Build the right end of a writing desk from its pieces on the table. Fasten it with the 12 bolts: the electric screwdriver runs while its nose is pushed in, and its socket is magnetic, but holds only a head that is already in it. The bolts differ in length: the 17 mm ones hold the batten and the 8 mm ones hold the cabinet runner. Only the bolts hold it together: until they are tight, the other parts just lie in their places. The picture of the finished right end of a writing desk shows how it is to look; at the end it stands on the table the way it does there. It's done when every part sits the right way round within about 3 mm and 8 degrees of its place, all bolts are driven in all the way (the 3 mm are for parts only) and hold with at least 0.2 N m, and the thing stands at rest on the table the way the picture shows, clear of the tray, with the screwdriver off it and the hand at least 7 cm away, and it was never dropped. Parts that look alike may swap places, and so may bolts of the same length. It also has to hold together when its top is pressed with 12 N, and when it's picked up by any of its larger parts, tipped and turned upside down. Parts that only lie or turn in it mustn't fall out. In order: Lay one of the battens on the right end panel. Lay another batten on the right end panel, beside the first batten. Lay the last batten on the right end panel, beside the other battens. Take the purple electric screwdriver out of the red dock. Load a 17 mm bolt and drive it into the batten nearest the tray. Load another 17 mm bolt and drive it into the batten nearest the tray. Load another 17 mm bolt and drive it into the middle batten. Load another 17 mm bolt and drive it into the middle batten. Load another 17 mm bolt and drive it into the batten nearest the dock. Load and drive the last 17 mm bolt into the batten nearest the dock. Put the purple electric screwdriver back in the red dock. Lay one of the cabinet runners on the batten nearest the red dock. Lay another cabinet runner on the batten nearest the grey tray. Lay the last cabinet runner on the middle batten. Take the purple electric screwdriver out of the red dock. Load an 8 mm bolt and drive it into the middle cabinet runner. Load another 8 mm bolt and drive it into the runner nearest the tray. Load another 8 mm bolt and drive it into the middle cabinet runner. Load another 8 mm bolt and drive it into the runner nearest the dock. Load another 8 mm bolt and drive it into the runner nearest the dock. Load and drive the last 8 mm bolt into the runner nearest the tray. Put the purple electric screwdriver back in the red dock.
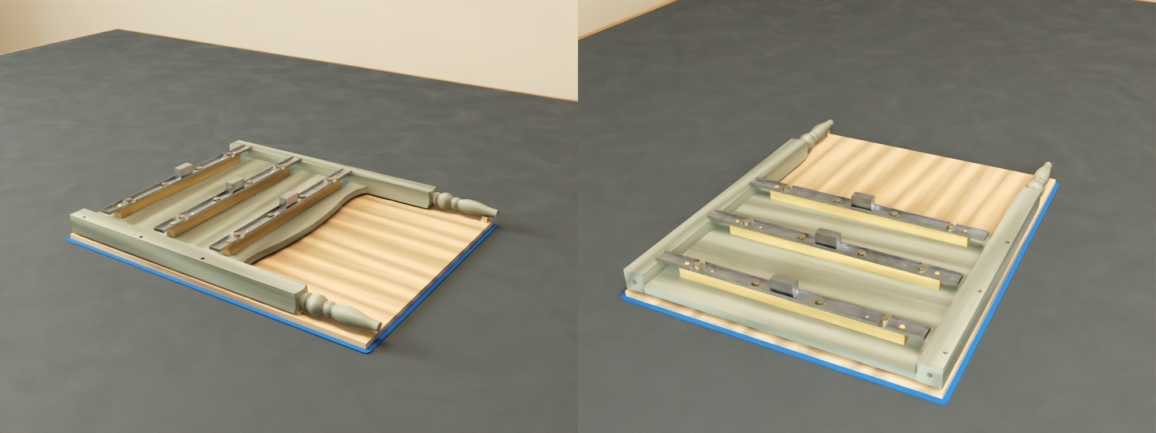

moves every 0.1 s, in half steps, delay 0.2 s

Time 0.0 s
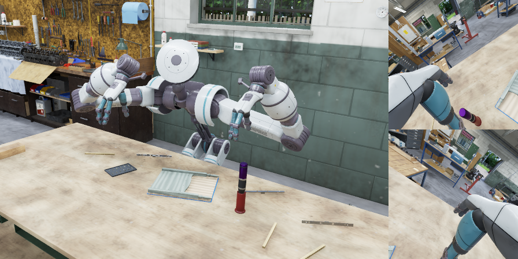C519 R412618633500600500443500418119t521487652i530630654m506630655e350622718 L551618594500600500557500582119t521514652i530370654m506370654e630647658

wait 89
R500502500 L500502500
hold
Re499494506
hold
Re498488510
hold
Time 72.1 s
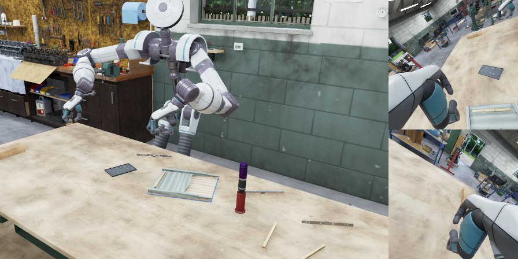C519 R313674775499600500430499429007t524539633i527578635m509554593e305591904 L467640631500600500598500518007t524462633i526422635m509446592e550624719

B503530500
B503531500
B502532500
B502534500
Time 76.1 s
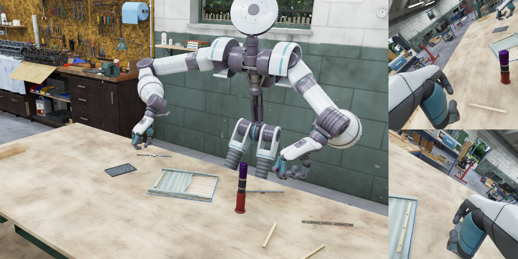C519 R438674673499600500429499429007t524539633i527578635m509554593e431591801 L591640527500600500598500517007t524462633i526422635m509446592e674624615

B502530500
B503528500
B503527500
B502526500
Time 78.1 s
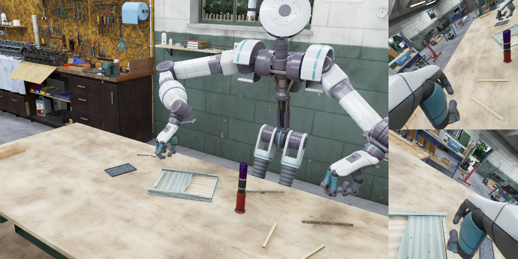C519 R469674647499600500429499429007t524539633i527578635m509554593e462591776 L622640501500600500598500517007t524462633i526422635m509446592e705624589

hold
hold
hold
hold
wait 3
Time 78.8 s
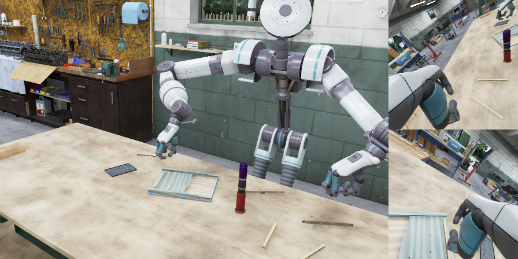C519 R470674647499600500429499429007t524539633i527578635m509554593e462591775 L623640501500600500598500517007t524462633i526422635m509446592e706624589

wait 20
R496496500 L500496500
R488490501 L498490499500498500500
R471486507500502500500 L497496497500494500500
R454488510500504500500 L494510495500490500500
R432494513500506500500 L492540494500482500500
R415498514500508500500 L490566493500476500500
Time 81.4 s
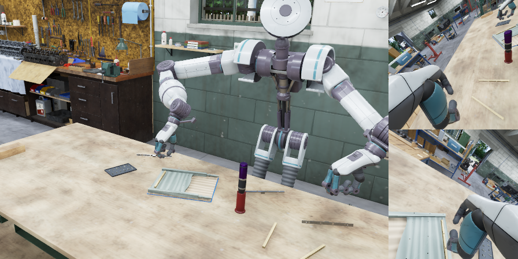C519 R465672648499600500429499430007t524539633i527578635m509554593e462589777 L622639500500600500598500520007t524462633i526422635m509446592e705625589

R402502517500508500500 L490588493500472500500
R401504519500508500500 L489598495498470499500
R401506519500508500500 L491604496498470499500
R401506519499508502500e500488504 L492606494497470501500
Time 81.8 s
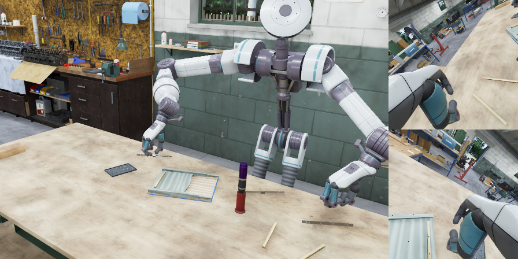C519 R447672651500600500425500434007t524539633i527578635m509554593e463587781 L620654499500600501593500537007t524462633i526422635m509446592e706632594

R401506519499508502500 L490606493497468501500
R401506519499508502500 L490606493498468499500
R410510519500508500500 L489600495498472499500
R420506517498508499500 L492586494498476499500
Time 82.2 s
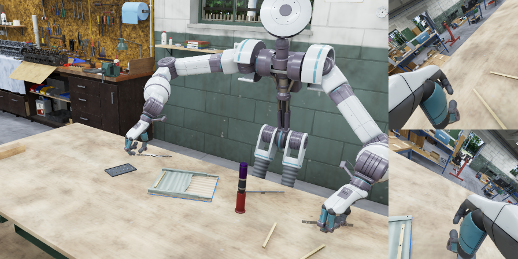C519 R426673654500600500422500438007t524539633i527578635m509554593e463585781 L618676497500600501582500558007t524462633i526422635m509446592e704641601

R440502510499506502500 L495564496497480501500
R459500508499504502500 L499542497497486501500
R480500504 L500524500
hold
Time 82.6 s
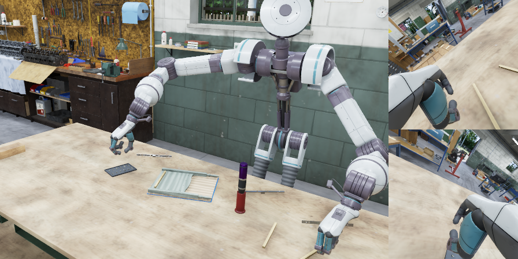C519 R411674657500600500419500442007t524539633i527578635m509554593e462586779 L617692496500600501571500570007t524462633i526422635m509446592e701647605

hold
hold
hold
hold
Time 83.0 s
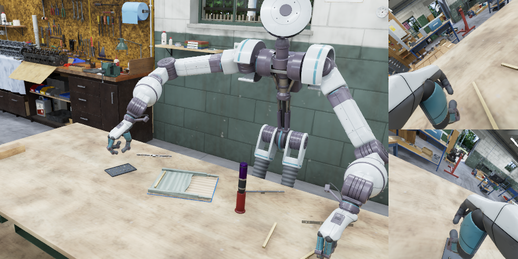C519 R409674658500600500418500442007t524539633i527578635m509554593e462586779 L617694496500600500570500571007t524462633i526422635m509446592e701648606

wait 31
Lt503498501i500497502m500500501
Lt528486503i498481509m499501514
Lt551465495i500441508m497469553
Lt556445479i503419493m497406557
Lt534434463i510428481m499368517
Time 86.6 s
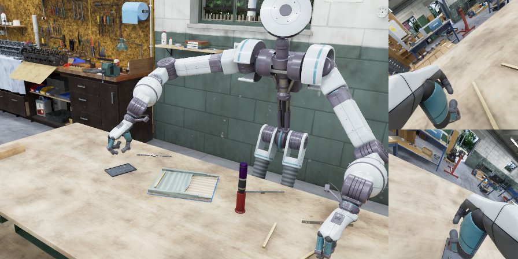C519 R409674658500600500418500442007t524539633i527578635m509554593e462586779 L617694496500600500570500571006t539456636i525412642m508447601e701648606

Lt501440460i510460480m500392482
Lt486460471i509485489m501448471
Lt487482487i505491491m500486487
Lt493494496
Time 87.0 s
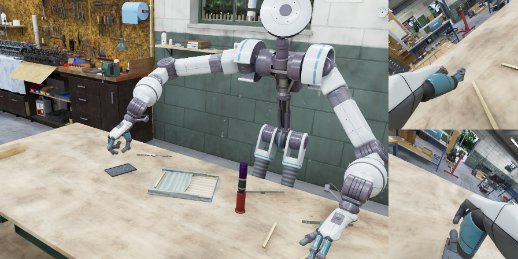C519 R409674658500600500418500442007t524539633i527578635m509554593e462586779 L617694496500600500570500571039t584383598i534330627m506317633e701647606

Lt497498500
L499500502500498500500t498499501
L495502511500492500500
L491504525500484500500
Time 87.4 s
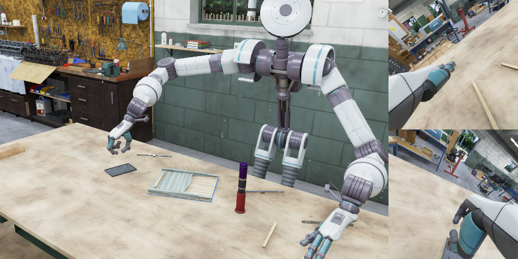C519 R409674658500600500418500442007t524539633i527578635m509554593e462586779 L617694496500600500570500571034t573372590i537323620m506310626e701648606

L485508548501474498500t497499501
L478512567501464498500t496499501
L473516584500454500500
L471518592500448500500t500501500e474570576
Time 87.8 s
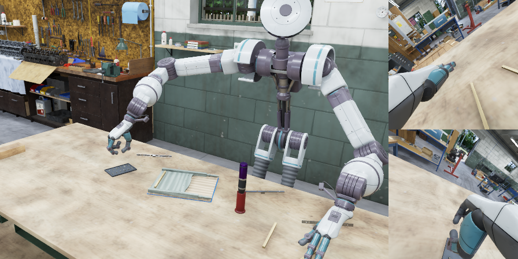C519 R409674658500600500418500442007t524539633i527578635m509554593e462586779 L614695503500600500559500581035t573372592i538323620m506310626e702653613

L469518598501444498500t501500500
L469518598499444497500
L468514595499444497500
L471518594502448496500
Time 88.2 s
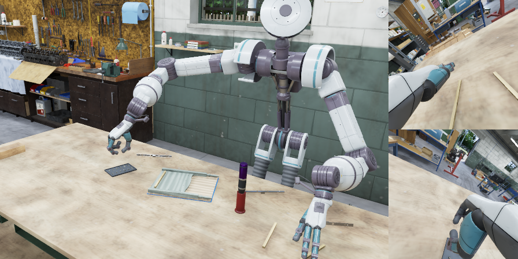C519 R409674658500600500418500442007t524539633i527578635m509554593e462586780 L608699523499600500524500597035t572372592i538323620m506310626e694668630

R500502500 L473524584502454496500
L479528572502464496500
L484532550502476496500
L490530531502486496500
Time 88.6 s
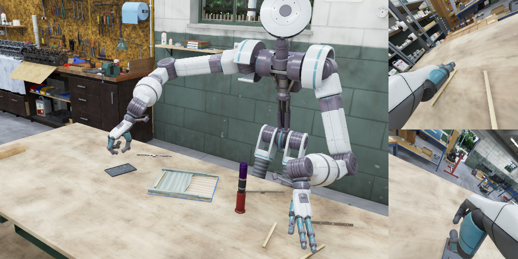C519 R409674658500600500418500442007t524539633i527578635m509554593e462586780 L602703541498600500487500599035t573372592i538323620m506310626e682677645

L495526515
L497516507
Le503498497
hold
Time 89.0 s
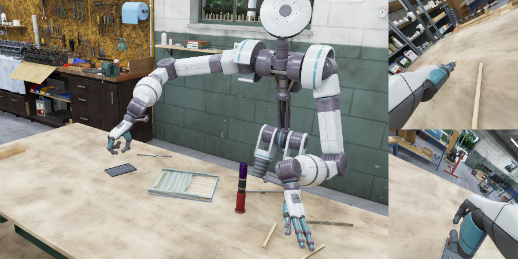C519 R409674658500600500418500442007t524539633i527578635m509554593e462586780 L601708547500600500478500598035t573372592i538323620m506310626e680679648

hold
L500502500
hold
L500502500
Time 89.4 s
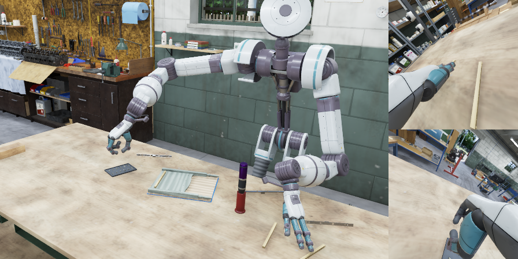C519 R409674658500600500418500442007t524539633i527578635m509554593e462586780 L600709547500600500479500598035t573372592i538323620m506310626e680679648

L500504500
L500508500
L500510500
L500510500
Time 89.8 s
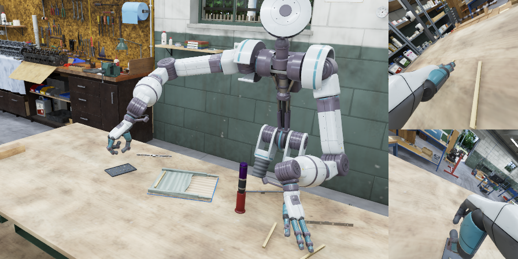C519 R409674658500600500418500442007t524539633i527578635m509554593e462586780 L600710547500600501479500598035t573372592i538323620m506310626e680679648

L500508500
L500506500
L500506500m501500500
hold
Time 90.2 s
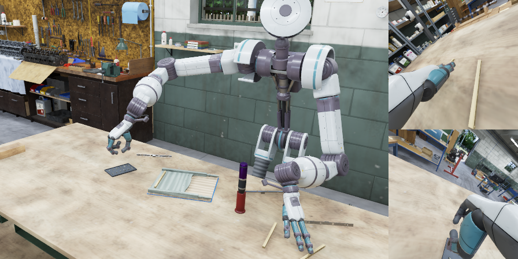C519 R409674658500600500418500442007t524539633i527578635m509554593e462586780 L600711547500600500479500598035t573372592i538323620m506309625e680679649

L500500500500500500500m501501501
hold
Lm500502502
Lm500502502
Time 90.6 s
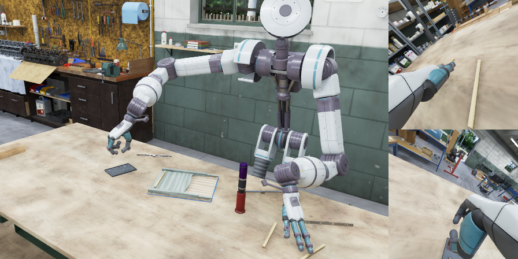C519 R409674658500600500418500442007t524539633i527578635m509554593e462586780 L600711547500600499479501598035t573372592i538323620m506309624e680679649

hold
Lm500502502
hold
L500502500502500501500m500502502
hold
L501502498m500502503
L502504496m500503503
L505504494
L506502492
L507504490m500503504
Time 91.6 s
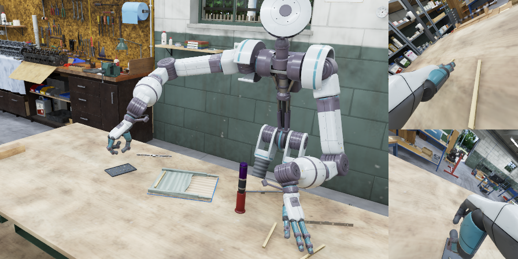C519 R409674658500600500418500442007t524539633i527578635m509554593e462586780 L601711546500600499479501598035t573372592i538323620m507311626e680679649

L507504490m499503504
L507502490
L506502492m499502503
L506504492
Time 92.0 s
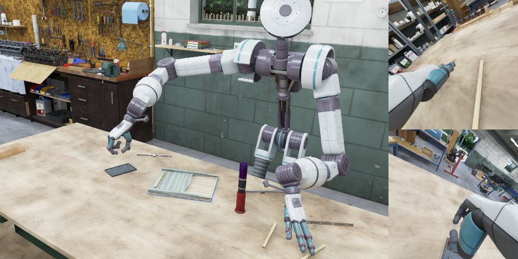C519 R409674658500600500418500442007t524539633i527578635m509554593e462586779 L602711544500600499479501598035t573372592i538323620m507311626e681679648

L506504492
L506500492
L506500492m500501501
L506502492
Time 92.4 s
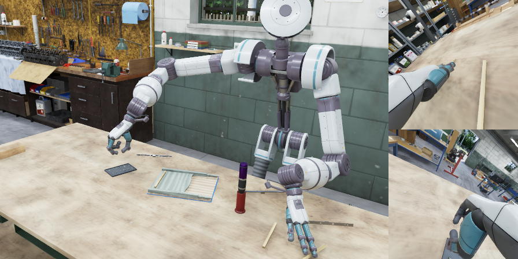C519 R409674658500600500418500442007t524539633i527578635m509554593e462586780 L604712543500600500479500598034t573372592i538323620m506312627e681678647

Lm501499498
hold
hold
Lm500499499
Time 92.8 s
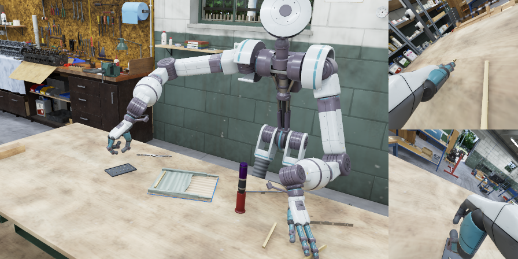C519 R409674658500600500418500442007t524539633i527578635m509554593e462586780 L604712542500600500479500598034t573372592i538323620m506312627e682678647

Le430526558
L501500498
L499498502
L504488495
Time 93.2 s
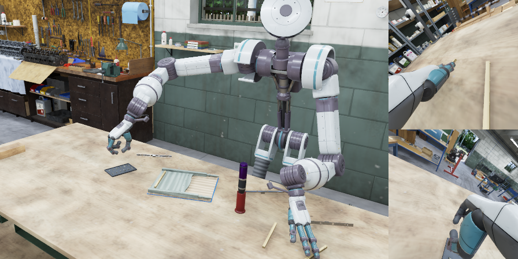C519 R409674658500600500418500442007t524539633i527578635m509554593e462586779 L604712542499600501479499598035t573372592i538323620m506310625e673681654

L504486495
L504482495
L502474496
L498472499
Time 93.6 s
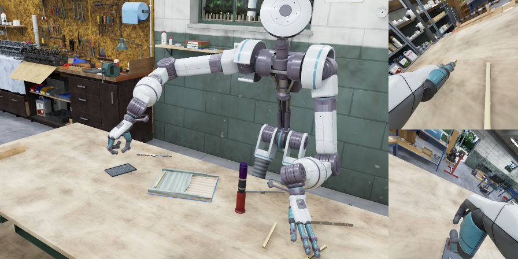C519 R409674658500600500418500442007t524539633i527578635m509554593e462586780 L605710541500600500479500598035t573372592i538323620m506310626e673681653

hold
L500496500
hold
hold
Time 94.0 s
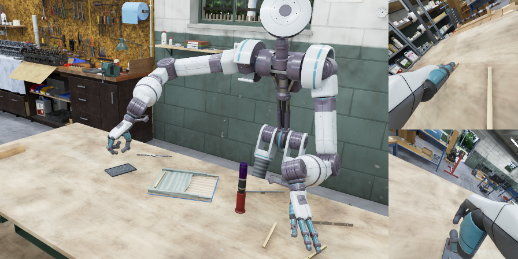C519 R409674658500600500418500442007t524539633i527578635m509554593e462586780 L605705541500600500479500598035t573372592i538323620m506310626e672681652

hold
hold
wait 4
L502496496
L502490490500502500500
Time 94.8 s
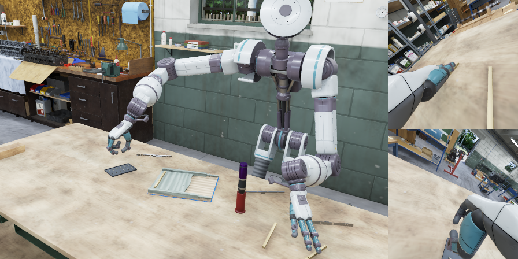C519 R409674658500600500418500442007t524539633i527578635m509554593e462586780 L605705540500600500479500598035t573372592i538323620m506310626e672681652

L505484474500506500500
L508478458500510500500
L514474440500516500500
L516474430500520500500
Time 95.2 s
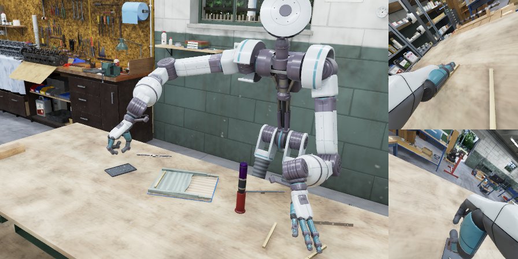C519 R409674658500600500418500442007t524539633i527578635m509554593e462586780 L606703537500600500482500598035t573372592i538323620m506310626e673679647

L519478423500520500500
L517478420499520502500
L516478426501518503500
L515480437499516502500
